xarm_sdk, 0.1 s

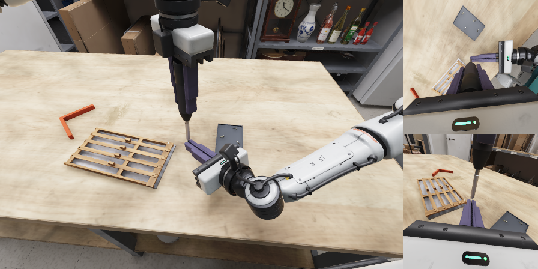R 476 -34 89, 83 44 -35, 47 -88 0, 3. L 487 -31 238, 0 1 -100, -88 -47 0, 36. Base. Camera 148 -13 499, 66 -11 -74, -16 -99 0
right.set_servo_cartesian([475.5, -34.2, 89.0, 179.9, -69.6, 27.9])
right.set_gripper_position(17)
left.set_servo_cartesian([486.5, -30.8, 238.3, -179.8, 0.2, -62.1])
left.set_gripper_position(241)
base.move(0.0, 0.0, 0.0)

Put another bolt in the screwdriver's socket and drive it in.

right.set_servo_cartesian([475.4, -34.1, 90.0, 179.9, -69.6, 27.9])
right.set_gripper_position(36)
left.set_servo_cartesian([486.7, -29.8, 234.3, -179.8, 0.2, -62.1])
left.set_gripper_position(175)
